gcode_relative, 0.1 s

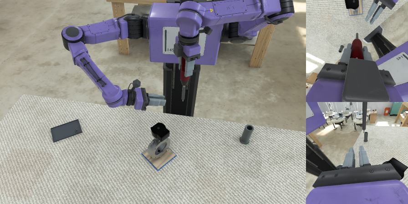R 402 -76 260, -25 93 -28, 95 29 9, 18. L 410 13 441, -1 0 -100, -86 -51 1, 35. Camera 1136 -5 1008, -69 -10 -72, -12 99 -3

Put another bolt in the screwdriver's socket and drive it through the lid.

T1 G91 G1 X0.8 Y-20.5 Z-10.1 A-2.7 B-3.7 C1.2 S17.6
T2 G91 G1 X12.3 Y-8.3 Z-6.0 A-0.1 B0.1 C6.3 S0.0
